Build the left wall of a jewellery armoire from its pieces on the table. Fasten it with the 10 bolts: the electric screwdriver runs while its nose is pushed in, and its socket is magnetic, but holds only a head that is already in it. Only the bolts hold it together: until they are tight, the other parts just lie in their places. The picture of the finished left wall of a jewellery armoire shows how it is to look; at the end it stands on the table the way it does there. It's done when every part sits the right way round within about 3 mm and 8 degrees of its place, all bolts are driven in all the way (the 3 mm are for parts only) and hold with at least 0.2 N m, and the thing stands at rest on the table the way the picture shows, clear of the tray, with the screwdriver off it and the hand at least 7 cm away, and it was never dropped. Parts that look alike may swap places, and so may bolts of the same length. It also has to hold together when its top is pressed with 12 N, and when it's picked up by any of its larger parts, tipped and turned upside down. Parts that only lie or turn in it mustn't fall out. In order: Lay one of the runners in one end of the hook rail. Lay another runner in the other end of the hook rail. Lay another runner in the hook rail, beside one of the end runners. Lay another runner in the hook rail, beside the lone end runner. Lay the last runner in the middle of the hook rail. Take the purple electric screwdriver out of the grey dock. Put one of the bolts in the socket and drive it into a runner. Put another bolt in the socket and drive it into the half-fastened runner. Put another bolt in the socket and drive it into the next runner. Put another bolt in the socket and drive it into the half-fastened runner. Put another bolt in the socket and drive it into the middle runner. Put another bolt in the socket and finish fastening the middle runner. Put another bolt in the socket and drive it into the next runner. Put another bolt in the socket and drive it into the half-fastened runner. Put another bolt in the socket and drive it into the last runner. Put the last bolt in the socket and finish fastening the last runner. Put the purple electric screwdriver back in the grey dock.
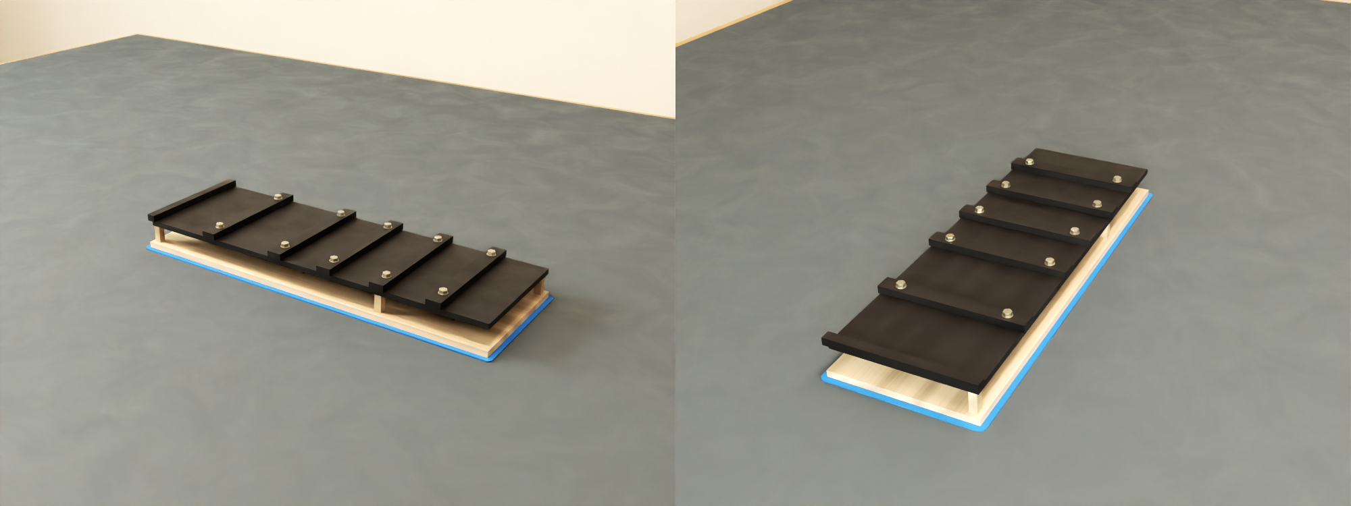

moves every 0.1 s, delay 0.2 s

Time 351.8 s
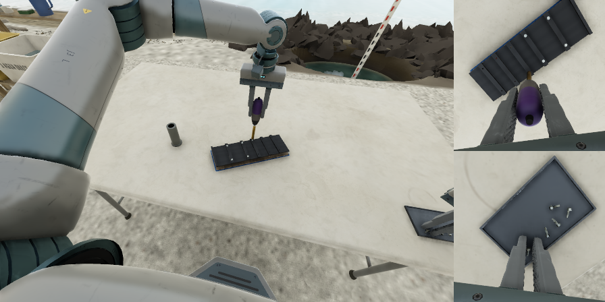C550 R657644295499600499547500412007e667556214 L528604383501600502403500522033e447522357 E514550

R500498501 L500499501
R503497505 L499500501
R505497510 L498499501
R506498511 L497499501
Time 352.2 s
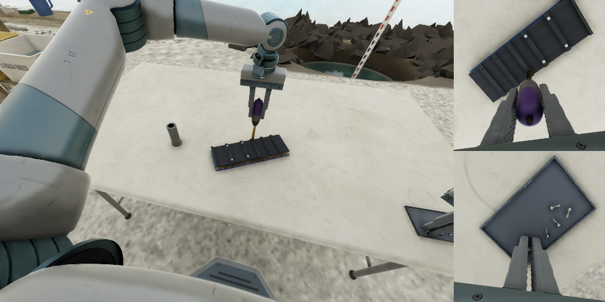C550 R657644295499600499547500412007e667556213 L528604383500600502403500522033e447523357 E514550

R504499509 L496499500
R502499505 L496499499
R500499502501500499514 L497499498
R499499500501500499505 L499499497
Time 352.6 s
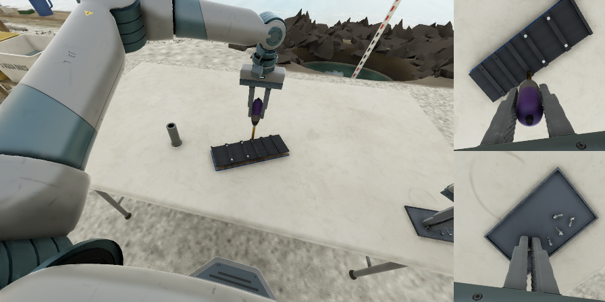C550 R659643299499600499547500412007e667556216 L528604383501600501403501522033e446523357 E514550

L500500498
R499499499500500500500 L500500499
R498499498 L499501500
R495498497
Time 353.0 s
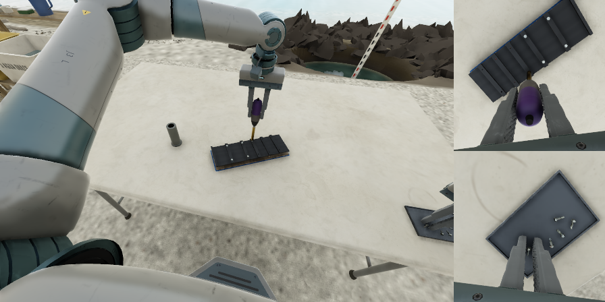C550 R660644299500600500547500412012e667556217 L528604383501600502403501522033e446523357 E514550

R491498495
R488499493
R488499492
R489499493
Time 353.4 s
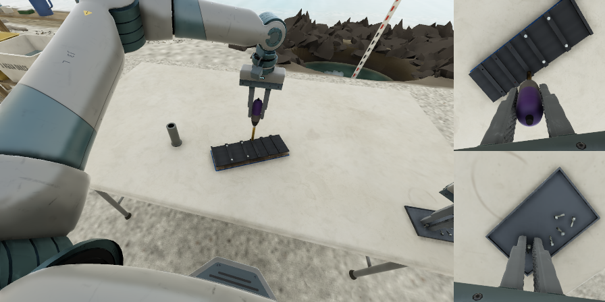C550 R658643299500600500547500412012e667556216 L528604383501600502403501522033e446523357 E514550

R492499495
hold
R497500499
R498500500500500500489
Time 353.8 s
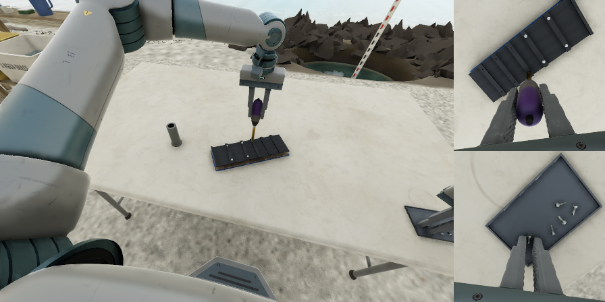C550 R655644296500600500547500412012e667556214 L528604383501600502403501522033e446523357 E514550

hold
R499499499
hold
hold
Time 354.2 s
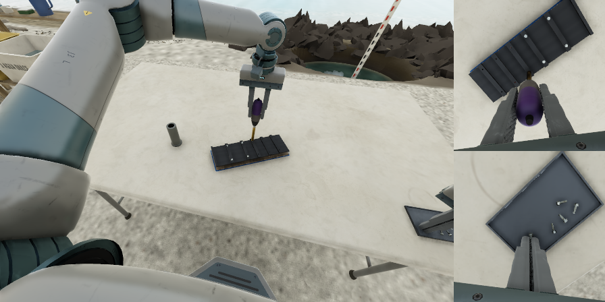C550 R655644296500600500547500412002e667556214 L528604383501600502403501522033e446523357 E514550

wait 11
R499495500
R499488500 L500500499
R496477501500498501500 L500501499
R490465505500496502500 L500503499
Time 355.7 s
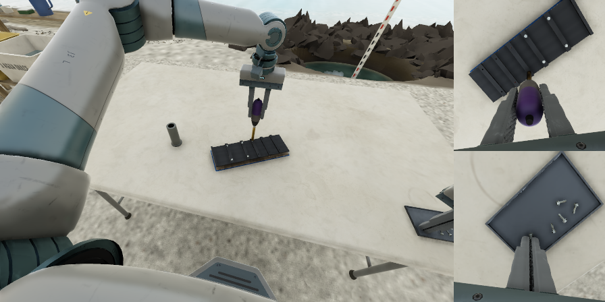C550 R655644296500600500547500412002e667556214 L528604383501600502403501522033e446523357 E514550

R481461514501489504500 L500505499
R469466526503480507500 L499506499
R460478536504472510500 L499506499
R454488542506467512500e502501540
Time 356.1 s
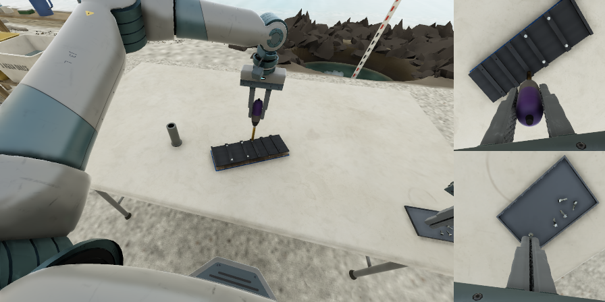C550 R652634298498600500552501414002e667555215 L528605383500600502403500522033e447523357 E514550

R452494544508466513500
R451495544510466512500
R451496544511466512500
R451495544513466511500e496506542 L499504499
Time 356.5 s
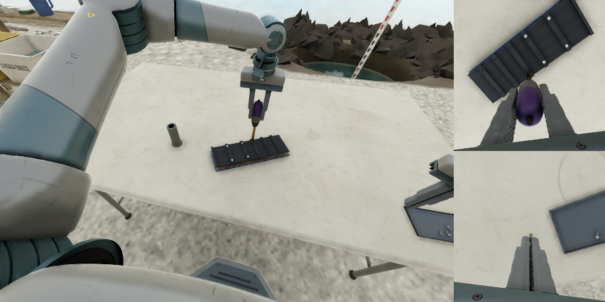C550 R637629311484599503578514439002e668556227 L528606383500600502403500522033e447524358 E514550

R452495545514467511500
R451494545516467511500
R450494545517468511500
R450493545518469511500 L499504500
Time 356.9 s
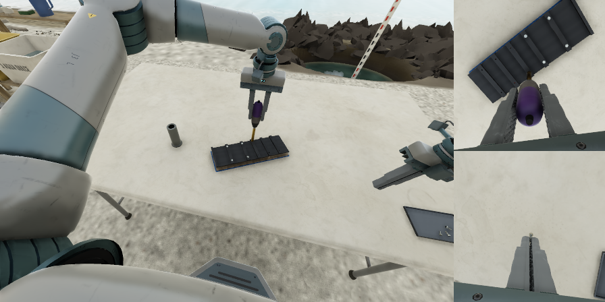C550 R621628327468595506592532478002e667558241 L528606383500600502403500522033e447524358 E514550

R451493544519469510500e489512540
R453493542521470510500
R454494541522471509500 L500504499
R454494541523472509500
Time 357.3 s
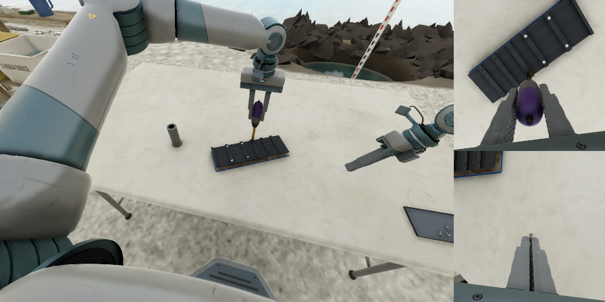C550 R604626343453588510587545521002e663563255 L528606383500600502403500522033e447524358 E514550

R452496542524472509500 L500502499
R451497543526473508500 L500499498e502498499
R451496543527475508500 L500498498
R452494542527476508500 L500498498
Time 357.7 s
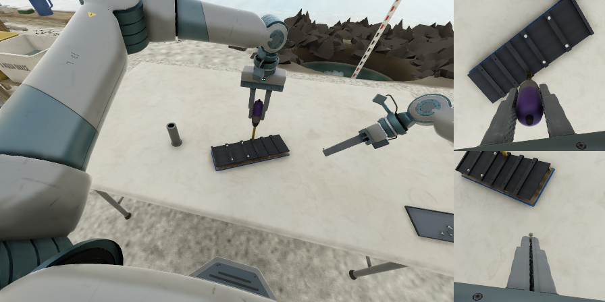C550 R590623355441580512570543556002e658567268 L528605383500600502403499522033e448524357 E514550

R455492538526479507500e474522534
R460493533524481506500
R467493527521485505500
R474496522517488504500
